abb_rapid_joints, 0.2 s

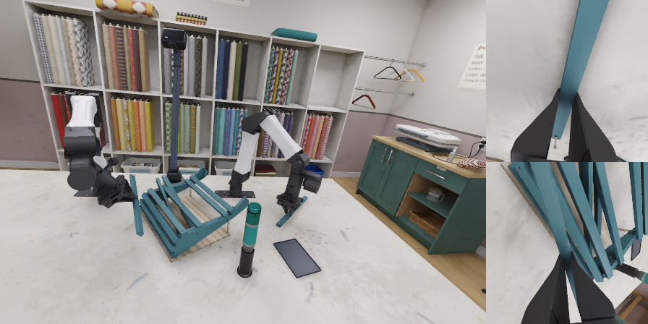R joints 20 12 97 65 52 9, 310 -90 132, -13 61 -78, -18 76 62, 10. L joints -47 7 121 53 81 -92, 238 516 15, 11 -13 -99, 71 71 -1, 18. Camera 990 135 556, -91 18 -37, 15 98 11
T_ROB_R: MoveAbsJ [20.1,12.4,96.8,64.6,51.8,9.0], vmax, fine, tool0;
T_ROB_R: g_MoveTo 9.8;
T_ROB_L: MoveAbsJ [-47.4,7.1,120.7,53.3,80.6,-92.5], vmax, fine, tool0;
T_ROB_L: g_MoveTo 17.9;

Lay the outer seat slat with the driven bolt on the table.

T_ROB_R: g_MoveTo 0.0;
T_ROB_L: g_MoveTo 7.9;
